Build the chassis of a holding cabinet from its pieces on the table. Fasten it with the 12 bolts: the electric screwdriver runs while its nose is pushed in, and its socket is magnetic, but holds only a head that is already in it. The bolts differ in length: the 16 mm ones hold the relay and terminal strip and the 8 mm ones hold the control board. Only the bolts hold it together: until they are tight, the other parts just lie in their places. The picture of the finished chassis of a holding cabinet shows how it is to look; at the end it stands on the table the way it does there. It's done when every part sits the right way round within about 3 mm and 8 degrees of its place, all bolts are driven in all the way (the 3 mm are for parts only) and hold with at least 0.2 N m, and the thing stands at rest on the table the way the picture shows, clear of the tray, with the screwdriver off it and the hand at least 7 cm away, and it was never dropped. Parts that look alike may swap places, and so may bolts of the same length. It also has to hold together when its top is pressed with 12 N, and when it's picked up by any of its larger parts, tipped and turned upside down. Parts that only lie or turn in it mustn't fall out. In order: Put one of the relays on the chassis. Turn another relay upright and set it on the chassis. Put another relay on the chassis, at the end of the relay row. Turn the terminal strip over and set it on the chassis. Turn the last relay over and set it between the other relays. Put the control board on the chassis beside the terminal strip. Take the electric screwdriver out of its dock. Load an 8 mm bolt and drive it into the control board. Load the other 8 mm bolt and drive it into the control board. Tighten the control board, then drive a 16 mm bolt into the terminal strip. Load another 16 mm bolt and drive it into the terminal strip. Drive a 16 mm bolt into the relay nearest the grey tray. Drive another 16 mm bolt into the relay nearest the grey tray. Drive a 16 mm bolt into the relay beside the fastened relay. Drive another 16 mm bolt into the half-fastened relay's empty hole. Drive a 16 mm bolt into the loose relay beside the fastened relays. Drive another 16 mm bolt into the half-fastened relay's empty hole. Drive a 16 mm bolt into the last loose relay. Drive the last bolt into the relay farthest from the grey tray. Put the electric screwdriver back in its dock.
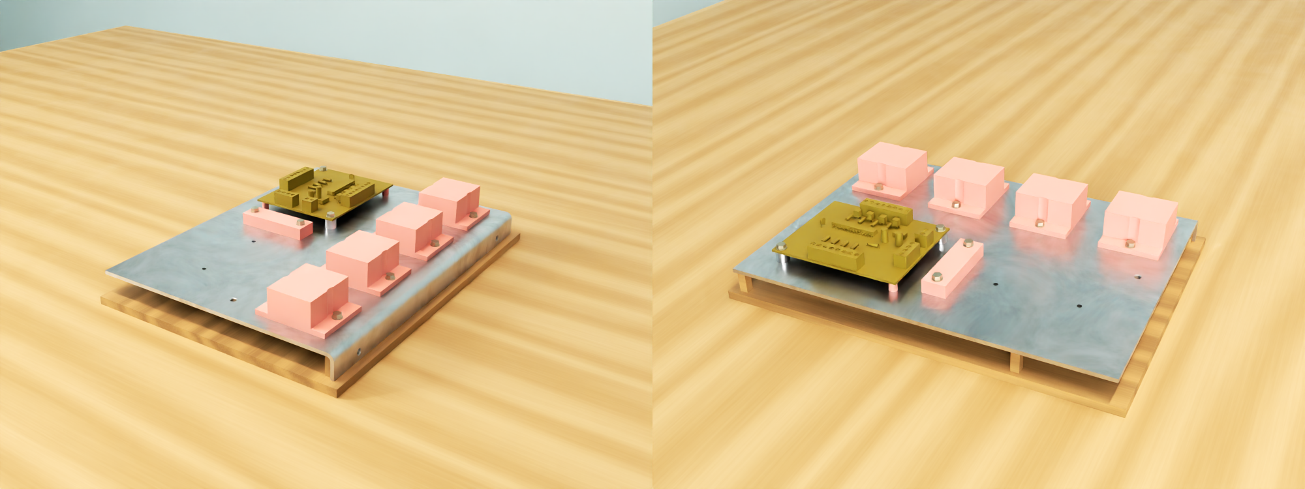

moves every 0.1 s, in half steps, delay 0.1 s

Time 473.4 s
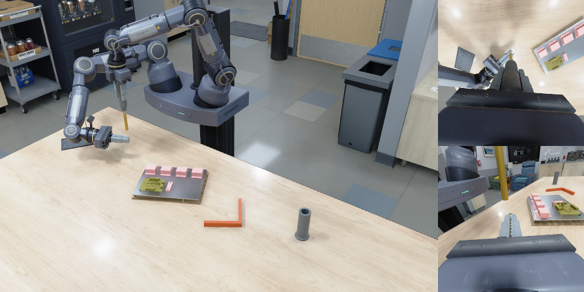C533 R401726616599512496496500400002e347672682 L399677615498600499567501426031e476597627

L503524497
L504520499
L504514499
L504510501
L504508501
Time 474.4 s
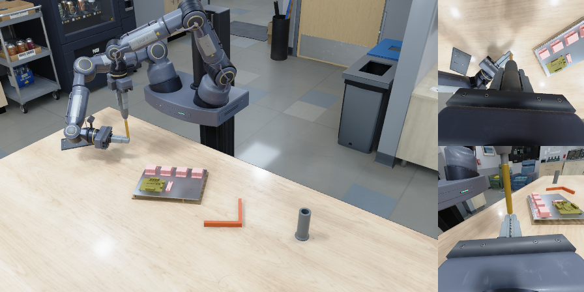C533 R401726616599513496496500400002e347672682 L400686614498600499567501426031e474599626

L502508499
R503492503499500494500
R503494503498500489500
R503494503499498487500
R504494501499498485500
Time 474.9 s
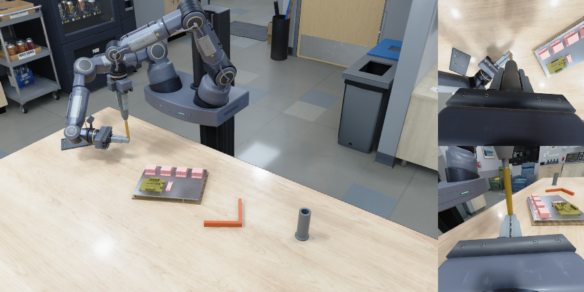C533 R401726616599510495495500400002e347674682 L400686614498600499568501426031e474599625

R504494501499500487500
R506496501498500489500
R504496501500500492500
hold
L502498500
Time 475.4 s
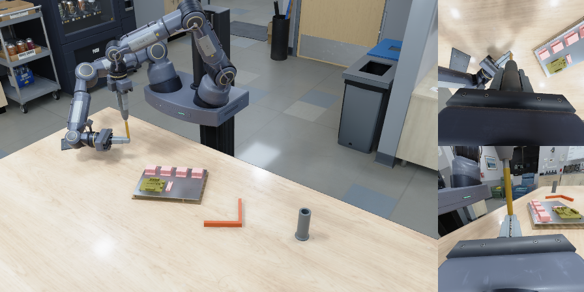C533 R401726616600500495495500400002e348679681 L400686614498600499568501426031e473599625

L504492499
R503496503
hold
hold
hold
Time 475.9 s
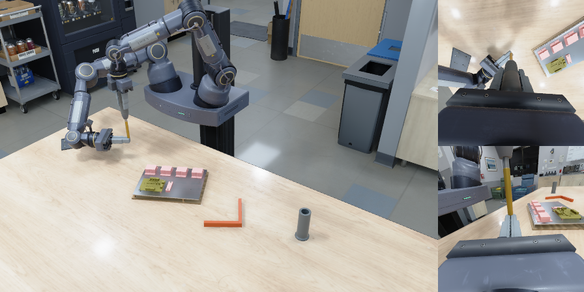C533 R401726616600500495495500400001e348679682 L400686614498600500567501426031e474599625

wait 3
R501498502500498500516
hold
L502498500
hold
hold
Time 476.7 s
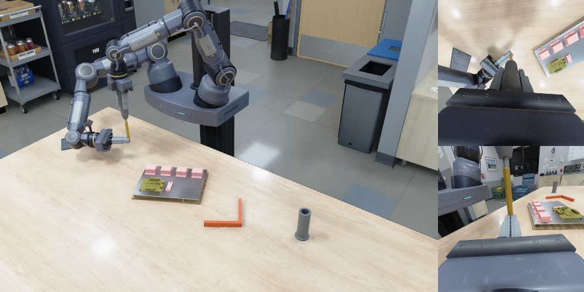C533 R401726616600500496496501400001e348679681 L400686614498600500567501426031e474599625

hold
hold
hold
hold
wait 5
R498498501 L501494502
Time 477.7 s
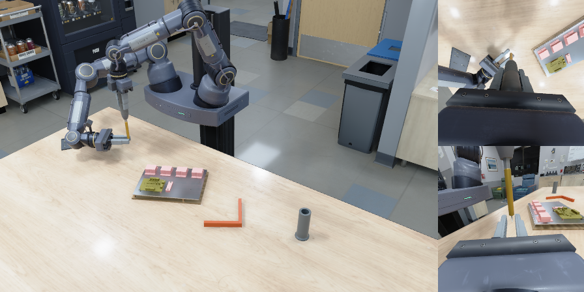C533 R401726616600500496496500400017e348679681 L400686613498600499567501426031e474599626

R491498504498500501500 L501492502
R479500510492500508500 L501486502
R470502516484498515503 L503482503
R460504523474496523500 L507480497
R448506531466492533496e481462528 L511480488
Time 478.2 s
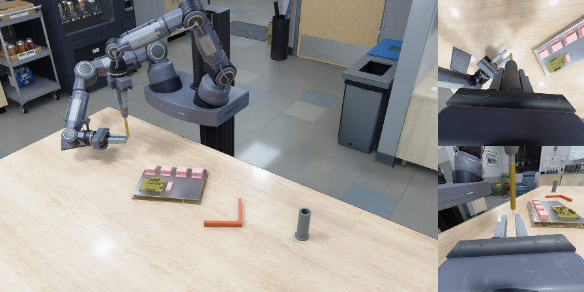C533 R397726618600505497497494400017e347677683 L400684614498600499567501426031e475599626

R443508540457488541500 L518488475e515502487
R442510546450484548492 L526496461
R438514547447478553500 L535506447
R436516547448472554500e487438546 L546520437
R434512544453468553500 L554524428
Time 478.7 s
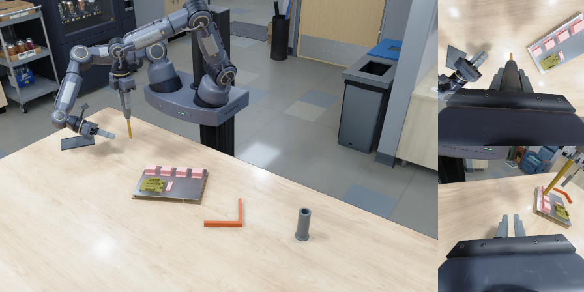C533 R380729629590543499520456413012e341661693 L405682605498600499567501426031e479599623

R434510544455462553497 L560526419
R433506548457456554507 L559526421
R430504552461450554500 L551526430
R428506553466446556500 L542524444
R433506550473446553500 L532524458
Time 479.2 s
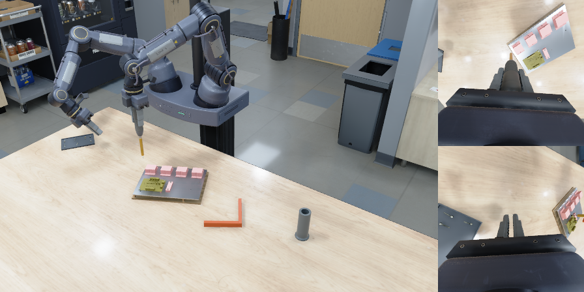C533 R361732641559581501572449453008e341643706 L420690585498600499567501426031e486601617

R433506548480446551500e513452532 L520520474
R437504543485446548500 L511512488
R442510538488450544500 L505504497
R451516534493458537500 L502500500
R465522527496470526500
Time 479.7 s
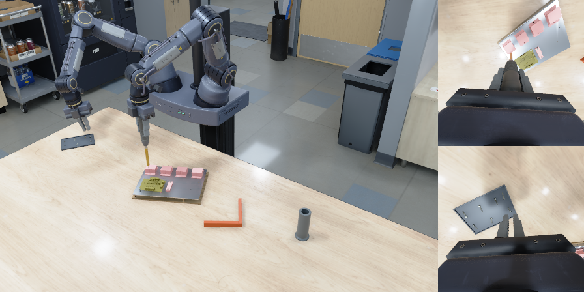C533 R343734653515599502599485506009e345629714 L425695578498600499567501426031e487603614

R482522516498480518500
R492520508500490510500
R499516504
R501510502
hold
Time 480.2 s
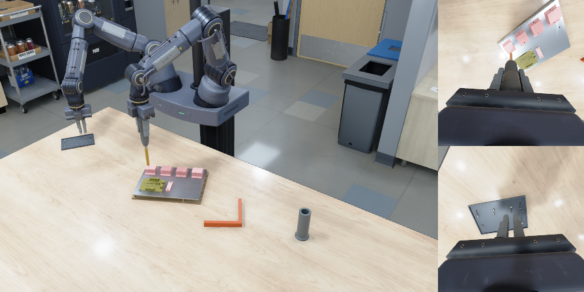C533 R338740657500600501597500523009e346629714 L425695578498600499567501426031e487603614

hold
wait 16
R501500502 L502498500
R501504502 L504504501
R501510502498502501500 L506514499
R501518502498504501500 L506524499
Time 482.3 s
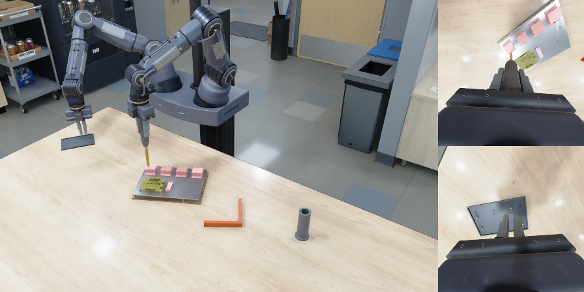C533 R338742657500600501597500523009e345629714 L425696578498600499567501426031e487603614

R501522502500504500500 L504526499
R500524500 L504520501
R502524499 L504512501
R502518500 L504506501
R502512500 L504506501
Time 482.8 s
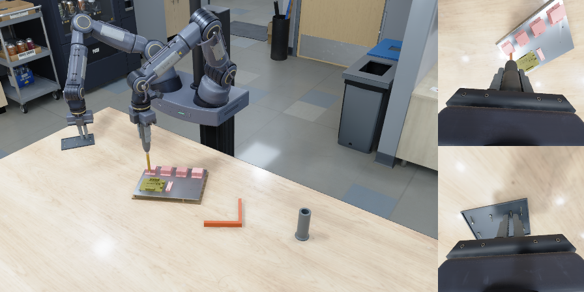C533 R338748657500600501598500521009e344633711 L425702577498600499567501426031e486604612

R502508500 L502506500
R502504500 L502506500
hold
hold
hold
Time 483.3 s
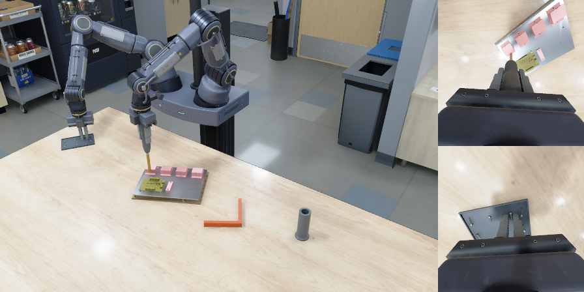C533 R338749657500600500598500521009e344634711 L425703577498600499567500426031e485605612

hold
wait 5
R500502502 L501502502
R500500502 L501506502
L501508502
R500500502500502500491 L501506502
